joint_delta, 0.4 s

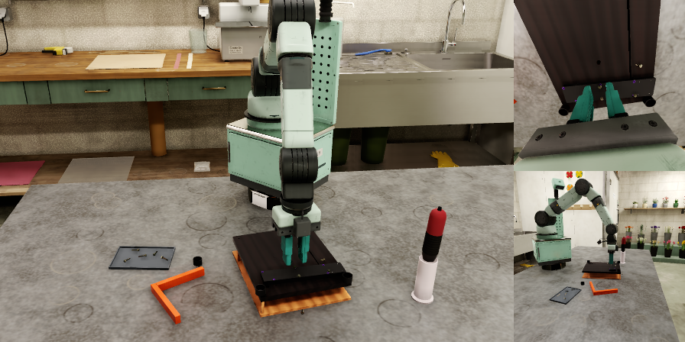R joints -45 52 -2 98 3 30 -14, 365 319 93, -1 -1 -100, -82 57 0, 26. Camera 1141 840 712, -71 -58 -40, -63 78 0

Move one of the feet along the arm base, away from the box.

R500510500494500496500488
